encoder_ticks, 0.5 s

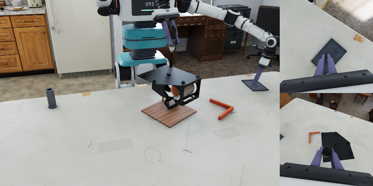R joints 139 6 -115 115 94 -54 92, 432 46 324, 53 15 -83, 27 -96 0, 30. L joints 51 68 -64 51 90 -82 -157, 389 605 31, -13 -12 -98, -68 73 0, 11. Torso joints 386. Base. Camera 1528 -378 659, -86 20 -47, 23 97 0
3633,2116,737,3359,3114,1437,3094,30,2629,2821,1319,2631,3070,1111,262,11,386,0,0,2048

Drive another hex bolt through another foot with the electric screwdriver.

3627,2114,731,3359,3107,1442,3098,1,2630,2820,1319,2629,3070,1110,261,11,386,0,0,2048
